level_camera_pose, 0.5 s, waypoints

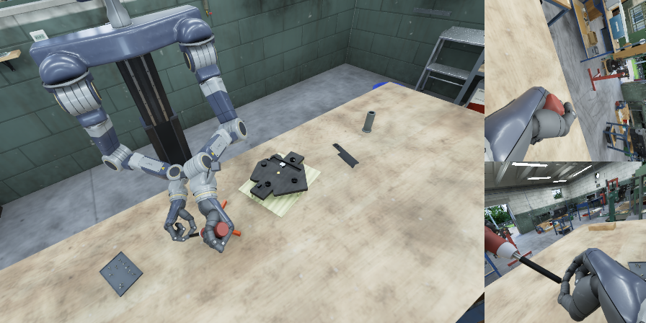R -251 671 374, 59 53 -60, -61 -19 -77, 0, tips 17 39 106, 19 52 108, 6 45 62, -10 43 56, -22 42 51. L -144 521 248, -30 8 -95, -78 -60 19, 0, tips 36 -65 102, 19 -34 73, 5 -33 72, -9 -29 68, -20 -28 67. Base. Camera 829, -8 68 73, 99 12 0
R437668343559553440439481423000t500500500i500500500m500500500r500500500l500500500 L464630312470508405422440519000t500500500i500500500m500500500r500500500l500500500 B500500500

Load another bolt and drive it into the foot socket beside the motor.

R436669344559553440439481423000t501505497i500497499l501499500 L464630312470509405422440519001t497491495i503492481m501489481r498485486l498490480
